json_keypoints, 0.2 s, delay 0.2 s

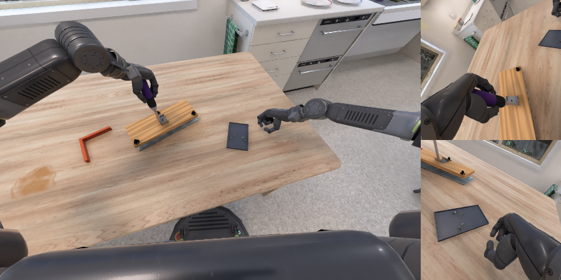R 482 -270 35, -13 28 -95, 87 48 2, 2, tips 17 35 106, 18 59 107, 6 43 74, -10 40 66, -22 39 60. L 526 193 207, 1 11 -99, -86 52 4, 23, tips 15 -27 124, 24 -65 125, 7 -64 125, -10 -43 56, -22 -42 51. Base. Head -3 53. Camera 107 -5 557, 53 -4 -85, -6 -100 0
{"right": {"points": [498.3, -303.4, 148.7, 472.9, -274.8, 34.4, 491.8, -264.4, 34.9], "thumb": [17.5, 34.5, 106.4], "index": [18.3, 59.0, 107.4], "middle": [6.1, 43.3, 74.3], "ring": [-9.6, 40.4, 66.4], "little": [-21.6, 39.4, 59.9]}, "left": {"points": [524.4, 179.7, 326.7, 507.7, 203.7, 208.4, 544.4, 181.6, 206.5], "thumb": [15.0, -26.6, 124.1], "index": [23.7, -64.9, 125.2], "middle": [6.9, -64.2, 124.8], "ring": [-10.3, -42.9, 55.9], "little": [-21.7, -41.9, 51.0]}, "base": [0.0, 0.0, 0.000], "head": [-0.059, 0.922]}

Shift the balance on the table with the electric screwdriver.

{"right": {"points": [498.6, -303.1, 148.5, 473.3, -274.5, 34.3, 491.9, -264.2, 34.7], "thumb": [17.5, 34.6, 106.4], "index": [18.1, 59.1, 107.3], "middle": [6.1, 43.2, 74.3], "ring": [-9.7, 40.2, 65.7], "little": [-21.5, 39.4, 59.5]}, "left": {"points": [522.4, 176.4, 330.6, 512.0, 196.4, 211.9, 535.9, 182.1, 210.7], "thumb": [18.3, -50.8, 116.1], "index": [21.3, -49.2, 120.1], "middle": [6.7, -58.7, 122.7], "ring": [-10.3, -43.0, 55.5], "little": [-21.3, -41.9, 51.2]}, "base": [0.0, 0.1, 0.000]}
